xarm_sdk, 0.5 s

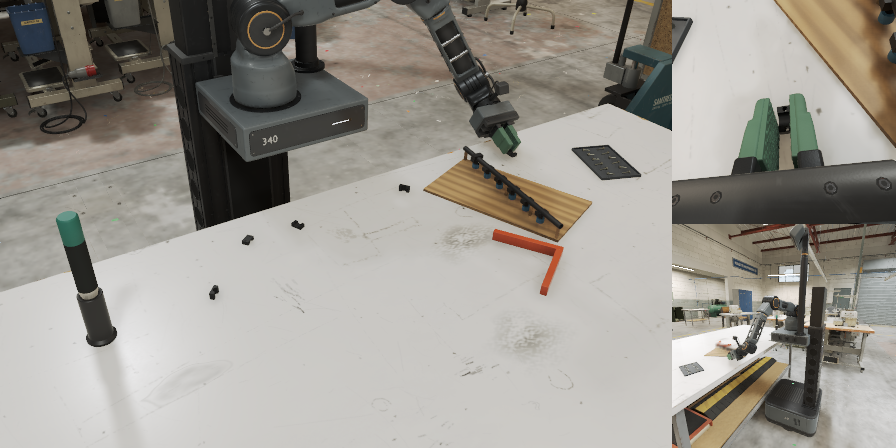R 330 495 38, 87 -5 -48, -5 -100 1, 13. Base. Camera 1289 -524 732, -72 41 -57, 50 87 -1
arm.set_servo_cartesian([329.9, 495.0, 37.7, 179.1, -61.1, -2.2])
arm.set_gripper_position(118)
base.move(0.0, 0.0, 0.0)

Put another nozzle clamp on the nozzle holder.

arm.set_servo_cartesian([331.8, 492.0, 49.5, 173.4, -37.2, 8.1])
arm.set_gripper_position(0)
